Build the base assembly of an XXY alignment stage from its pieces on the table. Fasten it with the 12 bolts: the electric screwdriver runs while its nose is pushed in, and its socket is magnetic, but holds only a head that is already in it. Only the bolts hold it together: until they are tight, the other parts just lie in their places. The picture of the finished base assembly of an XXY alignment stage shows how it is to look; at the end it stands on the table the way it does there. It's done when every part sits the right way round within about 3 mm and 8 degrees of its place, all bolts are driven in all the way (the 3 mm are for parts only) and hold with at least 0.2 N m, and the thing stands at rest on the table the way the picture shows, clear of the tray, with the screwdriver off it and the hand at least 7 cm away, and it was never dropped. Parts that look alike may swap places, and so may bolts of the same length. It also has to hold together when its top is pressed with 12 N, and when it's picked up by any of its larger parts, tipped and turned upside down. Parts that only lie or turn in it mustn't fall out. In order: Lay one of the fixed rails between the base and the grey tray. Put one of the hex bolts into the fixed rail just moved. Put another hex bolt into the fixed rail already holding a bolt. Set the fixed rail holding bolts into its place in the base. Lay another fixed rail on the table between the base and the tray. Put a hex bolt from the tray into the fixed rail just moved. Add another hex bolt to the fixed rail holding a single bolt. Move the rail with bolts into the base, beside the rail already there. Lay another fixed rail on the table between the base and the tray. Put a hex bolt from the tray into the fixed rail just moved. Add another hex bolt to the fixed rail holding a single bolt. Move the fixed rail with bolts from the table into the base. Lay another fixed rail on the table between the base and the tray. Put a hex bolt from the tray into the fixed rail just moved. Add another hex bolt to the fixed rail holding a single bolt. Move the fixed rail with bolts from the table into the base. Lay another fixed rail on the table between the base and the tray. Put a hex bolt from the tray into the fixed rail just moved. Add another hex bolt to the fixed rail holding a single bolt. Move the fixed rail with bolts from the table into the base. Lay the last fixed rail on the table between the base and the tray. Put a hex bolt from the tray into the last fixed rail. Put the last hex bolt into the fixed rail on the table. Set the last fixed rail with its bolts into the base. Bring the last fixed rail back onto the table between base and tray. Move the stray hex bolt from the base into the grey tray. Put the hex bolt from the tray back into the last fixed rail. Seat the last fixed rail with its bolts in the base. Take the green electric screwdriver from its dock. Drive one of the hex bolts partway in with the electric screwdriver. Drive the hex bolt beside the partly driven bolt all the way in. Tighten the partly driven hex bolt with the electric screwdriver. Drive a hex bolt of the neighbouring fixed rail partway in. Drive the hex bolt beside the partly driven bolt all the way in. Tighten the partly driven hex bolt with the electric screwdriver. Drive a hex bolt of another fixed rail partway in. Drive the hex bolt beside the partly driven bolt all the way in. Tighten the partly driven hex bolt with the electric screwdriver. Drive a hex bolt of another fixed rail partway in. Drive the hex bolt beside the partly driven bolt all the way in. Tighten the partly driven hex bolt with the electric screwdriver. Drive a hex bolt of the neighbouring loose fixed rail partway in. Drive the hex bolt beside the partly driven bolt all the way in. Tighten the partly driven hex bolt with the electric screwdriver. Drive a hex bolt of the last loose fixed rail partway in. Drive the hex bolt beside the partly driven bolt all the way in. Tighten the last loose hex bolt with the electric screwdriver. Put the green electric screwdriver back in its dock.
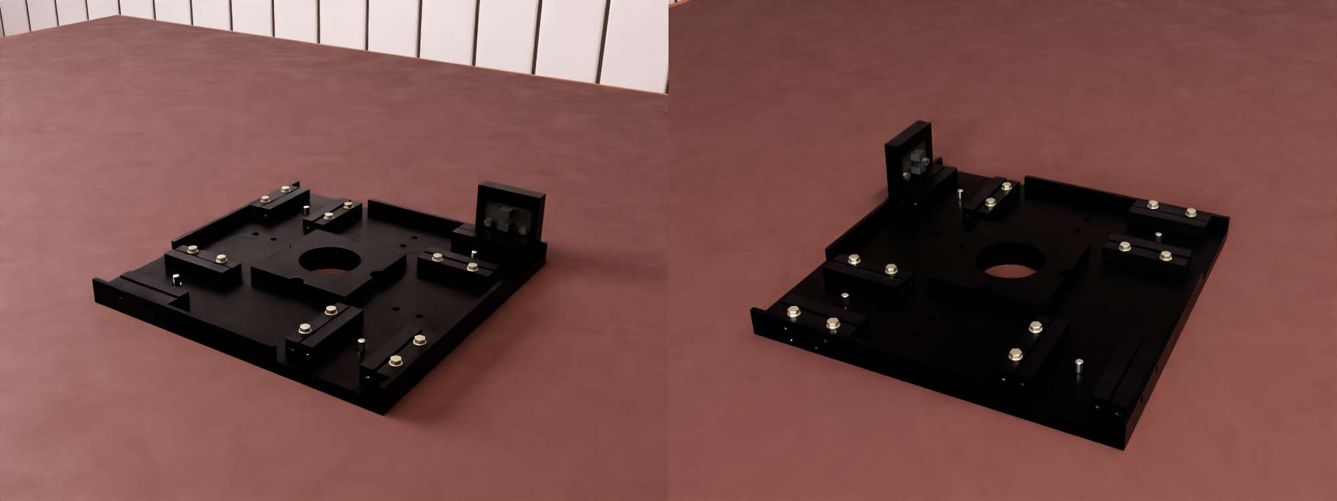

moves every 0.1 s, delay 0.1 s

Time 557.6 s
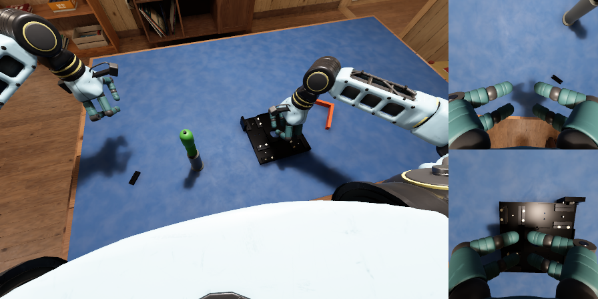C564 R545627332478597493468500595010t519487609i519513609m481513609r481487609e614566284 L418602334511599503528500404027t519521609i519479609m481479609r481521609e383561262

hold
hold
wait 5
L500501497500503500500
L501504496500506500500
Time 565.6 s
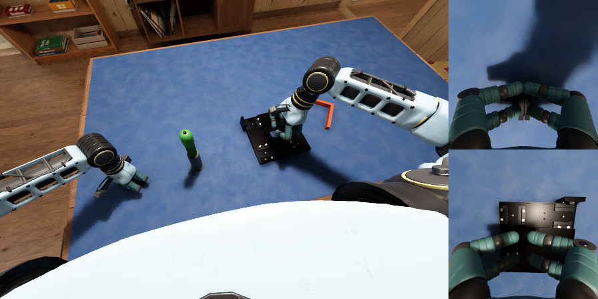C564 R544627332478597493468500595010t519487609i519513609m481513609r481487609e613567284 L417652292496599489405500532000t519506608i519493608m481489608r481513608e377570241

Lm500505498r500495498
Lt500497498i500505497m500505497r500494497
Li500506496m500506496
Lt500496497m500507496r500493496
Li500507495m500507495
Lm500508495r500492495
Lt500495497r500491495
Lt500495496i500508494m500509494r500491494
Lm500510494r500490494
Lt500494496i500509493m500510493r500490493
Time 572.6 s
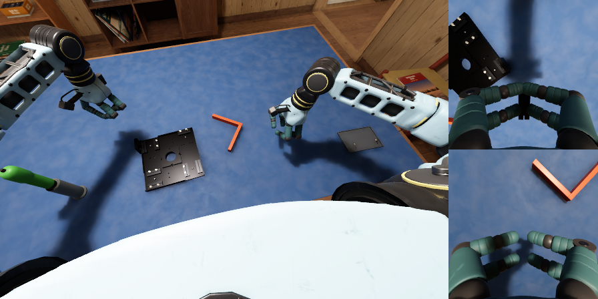C564 R552627332478597492468500595010t519487609i519513609m481513609r481487609e622567284 L414615337496599488405500531000t519505608i519494608m481490608r481513608e397562269

B501441500
B501446500
B501450500
B501455500
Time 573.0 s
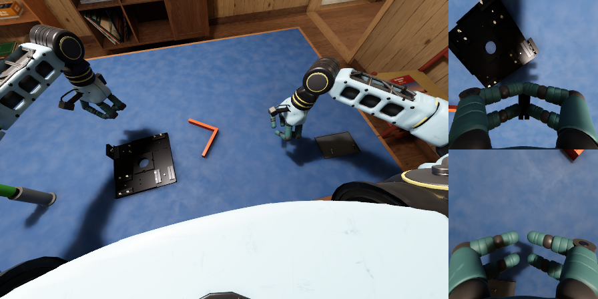C564 R551628329478597492468500595010t519487609i519513609m481513609r481487609e620567281 L412615335496599488405500532000t519505608i519494608m481490608r481513608e395562267

B501461500
B501467500
B500474500
B500480500
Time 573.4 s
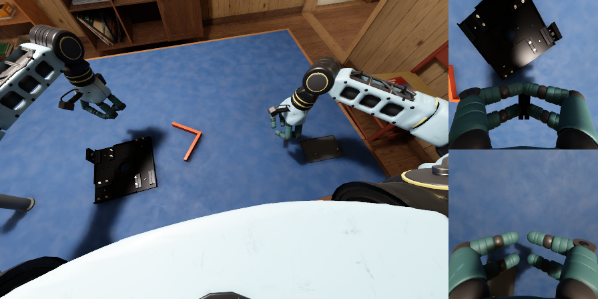C564 R546628331478597492468500595010t519487609i519513609m481513609r481487609e615567283 L408615336496599488405500531000t519505608i519494608m481490608r481513608e391562268

B500487500
hold
hold
hold
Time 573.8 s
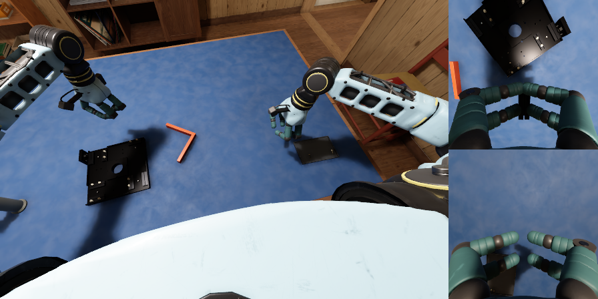C564 R545632333478597492468500595010t519487609i519513609m481513609r481487609e614571286 L406619339496599488405500532000t519505608i519494608m481490608r481513608e390566271

hold
hold
hold
hold
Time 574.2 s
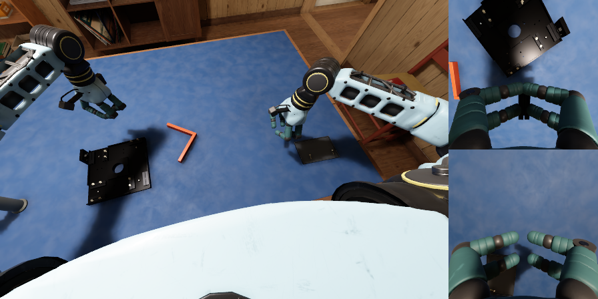C564 R546632334478597492468500595010t519487609i519513609m481513609r481487609e615571286 L407619339496599488405500532000t519505608i519494608m481490608r481513608e391566271

hold
hold
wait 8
L502500499500501500500
L506501498500502500500
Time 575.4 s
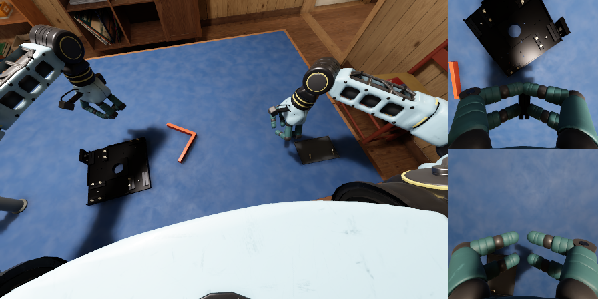C564 R546632334478597492468500595010t519487609i519513609m481513609r481487609e615571286 L407619339496599488405500532000t519505608i519494608m481490608r481513608e391566271

L513503496500504500500
L522506494500507500500
L532510492500510500500
L543514490500514500500
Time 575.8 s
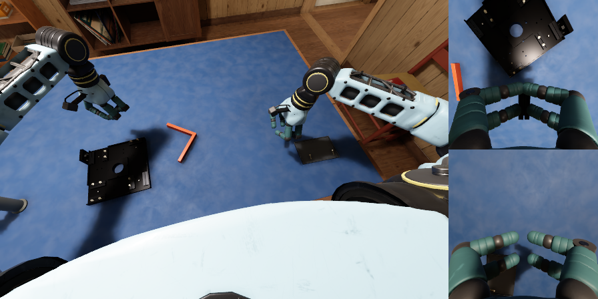C564 R546632334478597492468500595010t519487609i519513609m481513609r481487609e615571286 L410620338495599489406500535000t519505608i519494608m481490608r481513608e391567272

L551517488500516500500
L557519488500518499500
L560520488500519499500
L561521488500520499500
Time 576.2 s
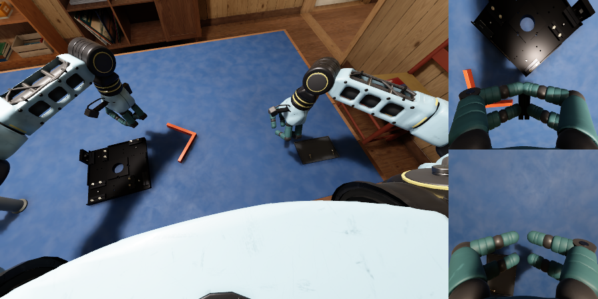C564 R546632334478597492468500595010t519487609i519513609m481513609r481487609e615571286 L427626335493599490414499551000t519505608i519494608m481490608r481513608e395571274

L561521488500520499500
L561521488500520499500
L562520487500520499500e528510517
L561520487501520499500
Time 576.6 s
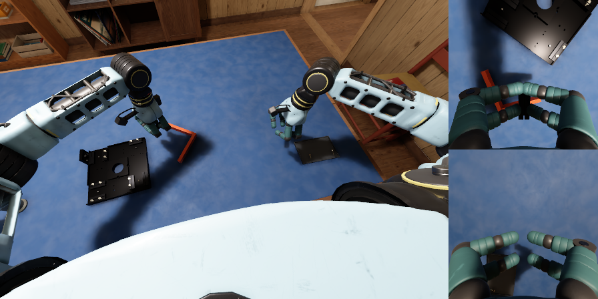C564 R546632334478597492468500595010t519487609i519513609m481513609r481487609e615571286 L445633332491599491427500568000t519505608i519494608m481490608r481513608e403576279

L561520486501520499500
L562520486501520499500
L562519487500520500500
L561519486500520500500
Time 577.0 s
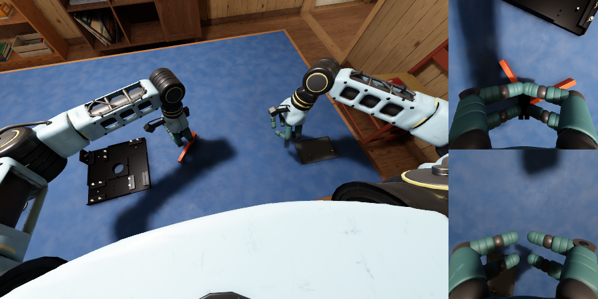C564 R546632334478597492468500595010t519487609i519513609m481513609r481487609e615571286 L464639328490599493443500582000t519505608i519494608m481490608r481513608e413579284

L560519487500520500500
L559520487501520499500
L555520488501518499500
L548520489501516499500
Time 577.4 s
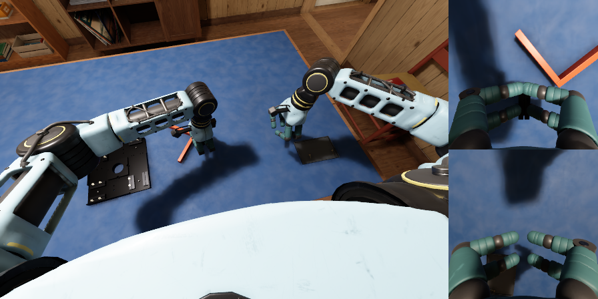C564 R546632334478597492468500595010t519487609i519513609m481513609r481487609e615571286 L483646325488599495462500593000t519505608i519494608m481490608r481513608e427582288

L538520491501512499500
L528520493500509499500
L517518495
L509515497501503499500
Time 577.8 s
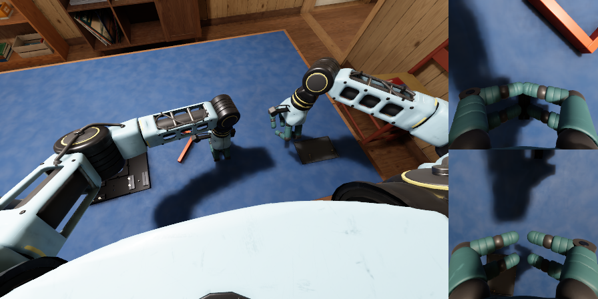C564 R546632334478597492468500595010t519487609i519513609m481513609r481487609e614571286 L494651323488599497474500597000t519505608i519494608m481490608r481513608e435584288

L503512498
L500509498
L499506499
L499504499
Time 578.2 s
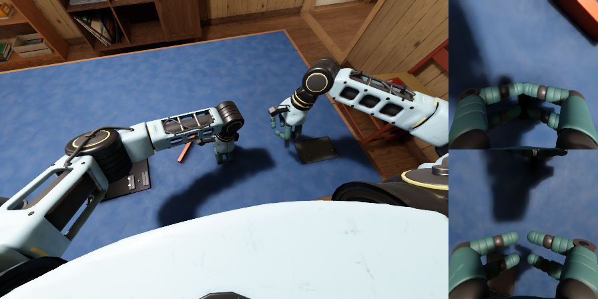C564 R545632334478597492468500595010t519487609i519513609m481513609r481487609e614571286 L496656322488599497477500597000t519505608i519494608m481490608r481513608e438586287

hold
hold
hold
hold
hold
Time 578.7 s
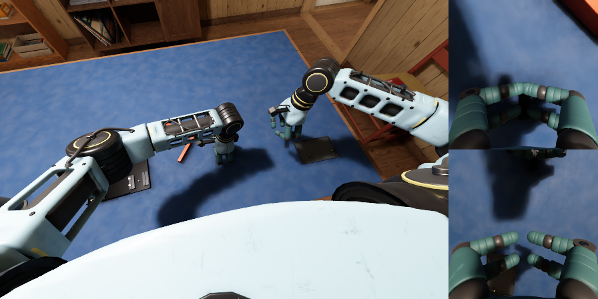C564 R546632334478597492468500595010t519487609i519513609m481513609r481487609e614571286 L496657322489599498476500597000t519505608i519494608m481490608r481513608e438586287

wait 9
R501500498500501500500t500501499i500498499m500499499r500502499 Lt500496496i500508493m500509493r500490493
R505501498500504500500t500503498i500495497m500496497r500505497 Lt500503499i500500497m500502497r500496497
R511503496500510500500t500505497i500492495m500492496r500508495 Lt500512501i500489501m500493500r500504500
R519505494500517500500t500506496i500491494m500491494r500509494 Lt500515502i500485502m500489501r500508501
R527508491500525500500t500499502i500502502m500501502r500498502 Lm500489502r500509502
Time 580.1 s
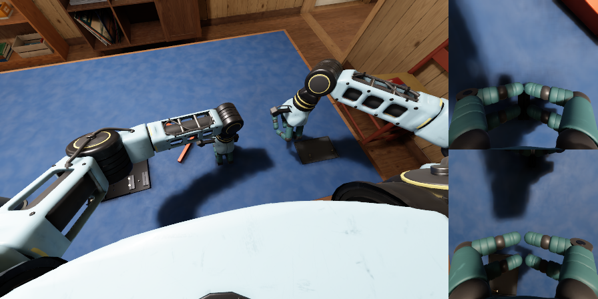C564 R548633333477597494474500596001t519491607i519508606m481509606r481492606e615570285 L496657322489599498476500597006t519512608i519490607m481487608r481514608e438587287

R537510489500533500500 Li500492501m500493501r500506501
R543511487500539500500 L500498499m500497500
R546512486500542500500 L500496499
R547512485500543500500 L499491499
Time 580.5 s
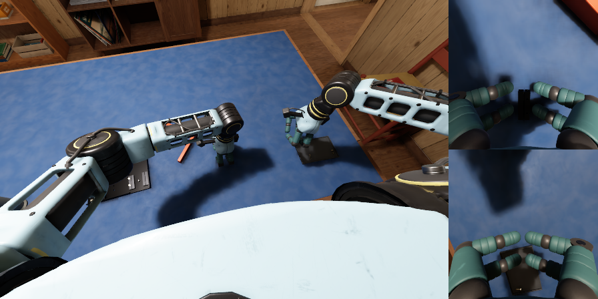C564 R559636330477597502508500600005t519489609i519510608m481511608r481489609e621559278 L496657322489599498476500597025t519521609i519480609m481479609r481521609e437587287

R547512485500544500500 L498486499
R548511485500544500500 L494479498500499500500
R548512486500544499500 L488474496499496501500
R549512486500544499500 L477470492499493501500
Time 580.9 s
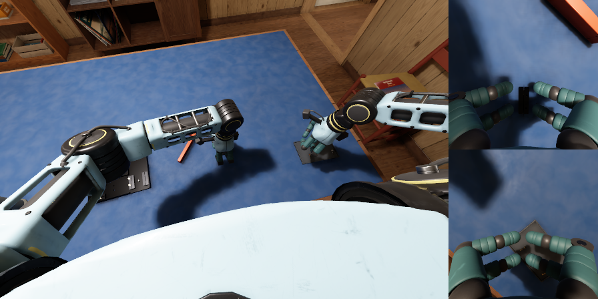C564 R577641326481597513557501582006t519489609i519511609m481511609r481489609e622539270 L495651322489599498475500597026t519521609i519479609m481478609r481521609e435585288

R550512486500544499500 L466469489499489501500e465489500
R550511485501544499500 L456469486499485502500
R549511485501543499500 L449469484499482502500
R545511486501541499500 L444469484498480503500
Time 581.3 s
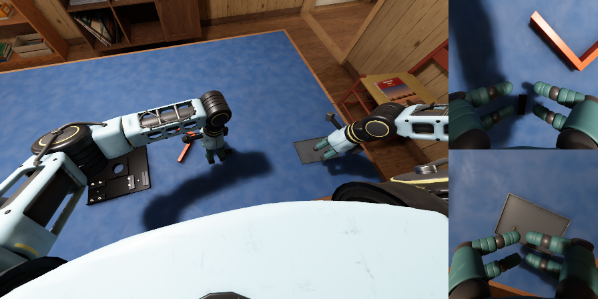C564 R593645321489597521588500547006t519489609i519511609m481511609r481489609e621532266 L484642319488599496462499593026t519521609i519479609m481478609r481521609e422582287

R540510487500537499500 L441469483498479503500
R533508489500531500500 L439470483498479503500
R525506492500524500500 L439470483497479503500
R516503494500516500500 L439470483497479503500e452476477
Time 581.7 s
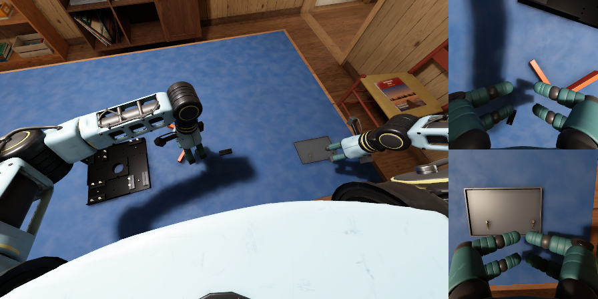C564 R605648318497597523599500513006t519489609i519511609m481511609r481489609e621530265 L466632314487599492443500582026t519521609i519479609m481478609r481521609e406578281

R509502496 L439470483497479503500
R504500498500504499500 L441471484497480503500
L446473485497481502500
L455477488497484502500
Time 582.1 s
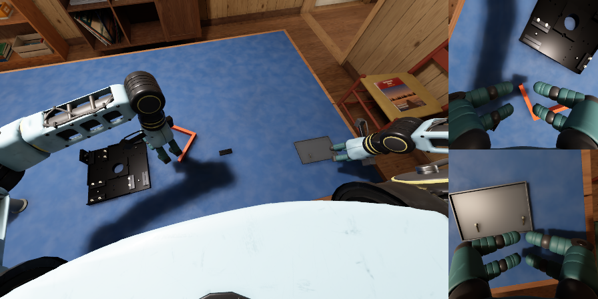C564 R607648317499597523600500505006t519489609i519511609m481511609r481489609e621530264 L448624309487598487427500568026t519521609i519479609m481478609r481521609e393571273

L466483491498488501500
L477489494
L487494496499496501500
hold
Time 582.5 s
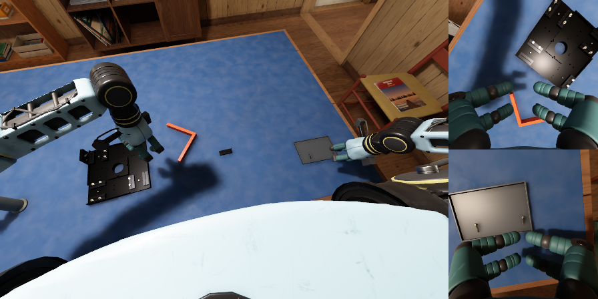C564 R607648317499597523600500505006t519489609i519511609m481511609r481489609e621531264 L440619307488598484420500561026t519521609i519479609m481478609r481521609e388569268

hold
hold
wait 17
R499500501
R499502505
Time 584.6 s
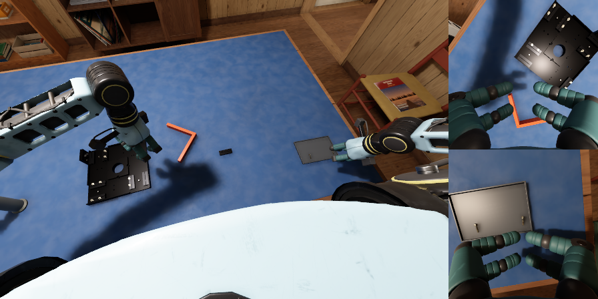C564 R607648317499597523600500505006t519489609i519511609m481511609r481489609e621531264 L439619307488598484420500560026t519521609i519479609m481478609r481521609e387569267

R499504513500499500500
R498507523500498500500
R498510529500498500500
R498513530500498500500
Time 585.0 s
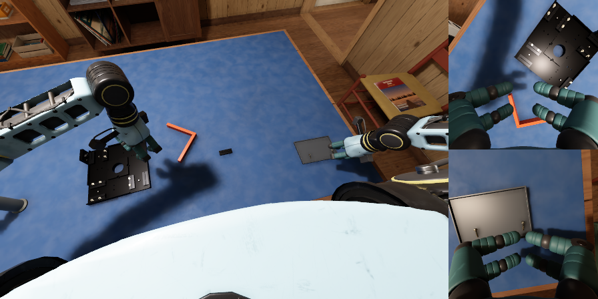C564 R607649321499597523600500506006t519489609i519511609m481511609r481489609e622533266 L439619307488598484420500560026t519521609i519479609m481478609r481521609e387569267

R498515525500498500500
R498516517
R499515510
R499514504
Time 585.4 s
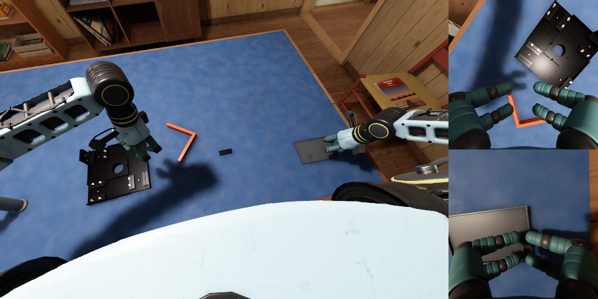C564 R606654329498597522600500508006t519489609i519511609m481511609r481489609e623542269 L439619307488598484420500560026t519521609i519479609m481478609r481521609e387569267

R499511501
R499509499
R499506499
R499505498
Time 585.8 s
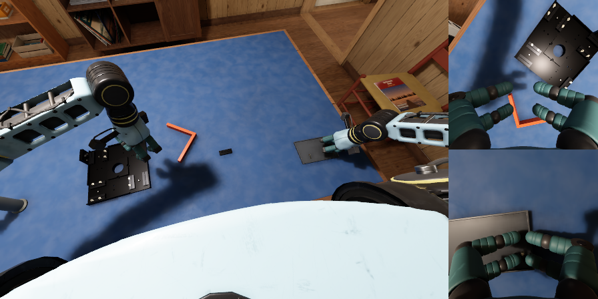C564 R606658330498597523600500508006t519489609i519511609m481510608r481489609e623546271 L439619307488598484420500560026t519521609i519479609m481478609r481521609e387569267

Rm500502503
hold
Rm500503504
Rt500505500i500495500m500498503r500503502
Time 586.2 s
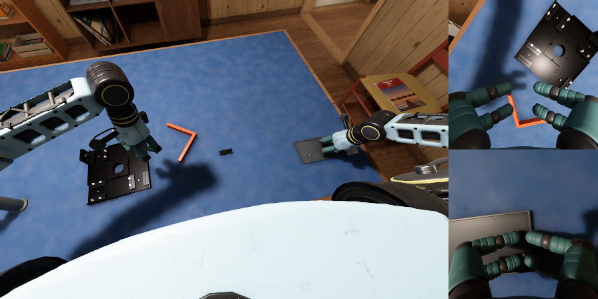C564 R606659330499597522600500508006t519489609i519511609m481509607r481490607e623547271 L439619307488598484420500560026t519521609i519479609m481478609r481521609e388569267

Rm500497503
Rt500505500m500497502r500503502
Rt500504500i500496500m500497502r500503502
Rt500501499i500498499m500500501r500500501
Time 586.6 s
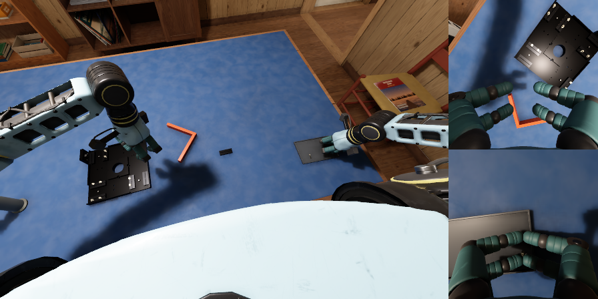C564 R606659330498597522600500508000t519493610i519507609m481506607r481494607e623547271 L439619307488598484420500560026t519521609i519479609m481478609r481521609e388569267

Rt500502497i500496497m500498499r500502499
Rt500502497
Rm500499499
Rm500499500r500501500
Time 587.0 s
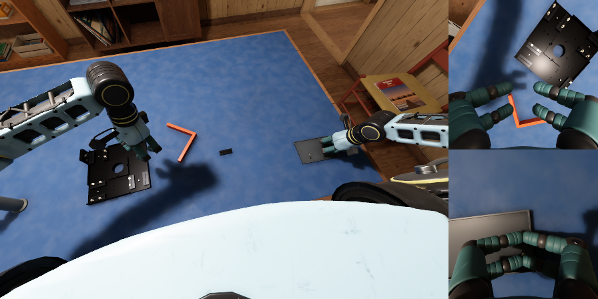C564 R606659330498597522600500508000t519494609i519506609m481505606r481495606e623547271 L439619307488598484420500560026t519521609i519479609m481478609r481521609e388569267

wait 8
R501500499
R501499499
R501496499
R500491499
R499485499501499500500 L500500499
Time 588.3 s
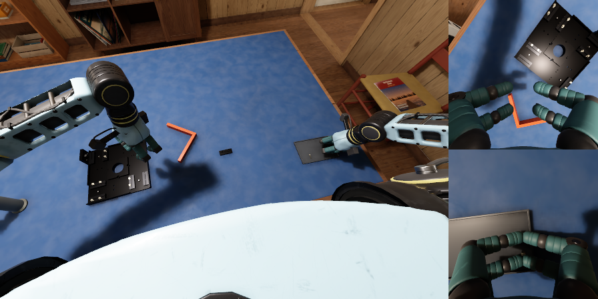C564 R606658330498597522600500508000t519494609i519506609m481505607r481494607e623546271 L439619307488598484420500560026t519521609i519479609m481478609r481521609e388569267

R497479499501496500500t500503498i500496497m500498499r500502499
R494476499501491500500i500495497m500497499r500503499
R491475499501485500500t500504498m500497498r500503498
R486477498500478500500t500504497i500494496m500496497r500504497
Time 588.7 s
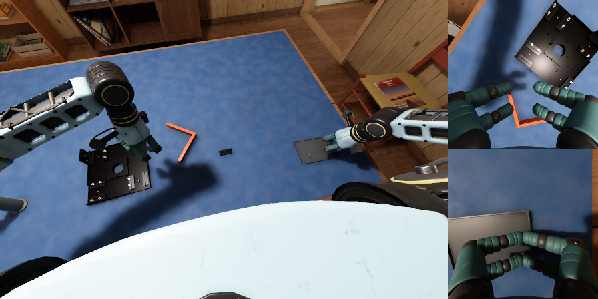C564 R605652330497597523599500513000t519494608i519506608m481505607r481495607e623541269 L439619307488598484420500560026t519521609i519479609m481478609r481521609e387569267

R481480497500471500500i500493496m500495497r500505497
R476486496501464501500t500505497i500493495m500495496r500505496
R472492496501460501500i500492495m500494496r500506496
R471497496502459501500t500505496i500492494m500494495r500506495
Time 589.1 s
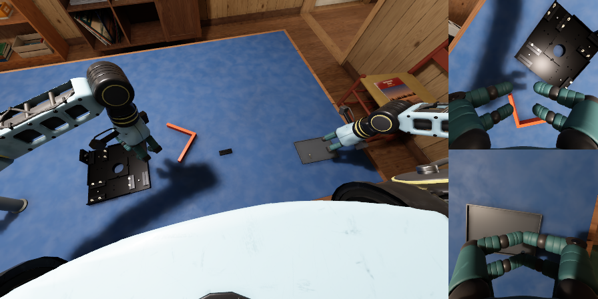C564 R600647330490597522590499543000t519495608i519506608m481505608r481495608e622538268 L439619307488598484420500560026t519521609i519479609m481478609r481521609e387569267

R469499496502462502500r500507495
R469498497503466503500t500505496
R467497498503470504500
R464496498503475505500
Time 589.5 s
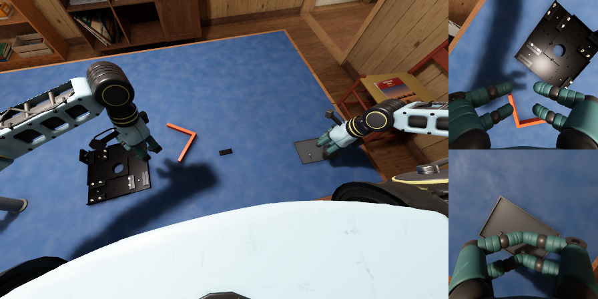C564 R590646330480596518566500575000t519495608i519506608m481505608r481495608e623540269 L439619307488598484420500560026t519521609i519479609m481478609r481521609e388569267

R461495498504478506500
R459495498504481507500
R457495499504483508500
R455495499504484508500
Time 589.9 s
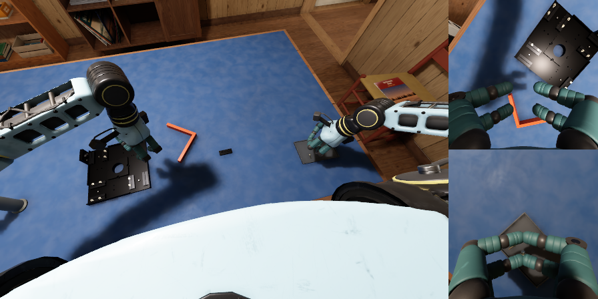C564 R577645330470594516546500589000t519495608i519506608m481505608r481495608e623543270 L439619307488598484420500560026t519521609i519479609m481478609r481521609e387569267

R453496500504484509500
R452498499503484509500
R451499498503483510500
R451500498503483510500
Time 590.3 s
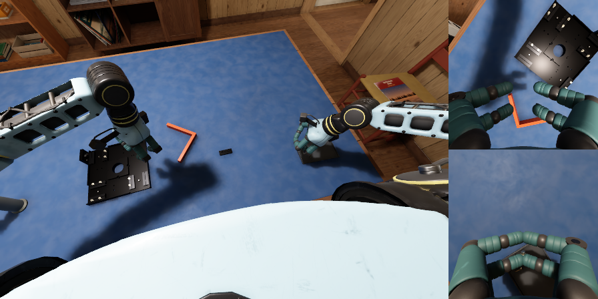C564 R563644330460591513531500595000t519495608i519506608m481505608r481495608e623550273 L439619307488598484420500560026t519521609i519479609m481478609r481521609e388569267

R451501499503483510500
R451503499502483510500
R450503499501483510500
R448503499501482511500
